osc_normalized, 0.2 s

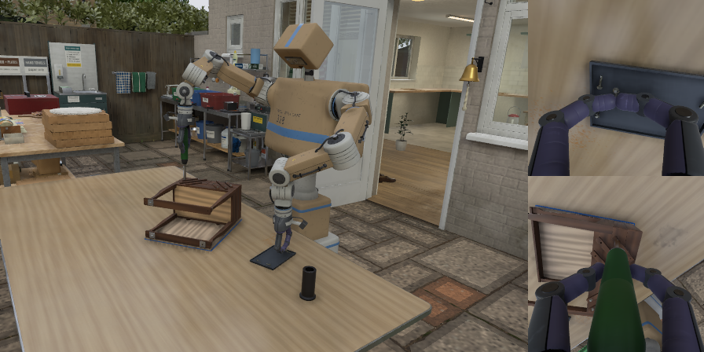R 457 -235 296, 2 -3 -100, -70 -71 1, 22, tips 0 -19 145, 0 20 145. L 315 266 18, -12 -6 -99, 88 46 -14, 0, tips 0 7 130, 0 -7 130. Base. Camera 1124 1257 654, -56 -78 -28, -82 57 4

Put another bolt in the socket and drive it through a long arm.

[0.000, 0.000, 0.000, 0.000, 0.000, 0.000, 0.88, 0.000, 0.000, 0.000, 0.000, 0.000, 0.000, 0.005, -0.001, 0.028, 0.000, 0.000, 0.000, 1.00, 0.000, 0.000, 0.000, 0.000, 0.000, 0.000, 0.000, 0.000, 0.000]
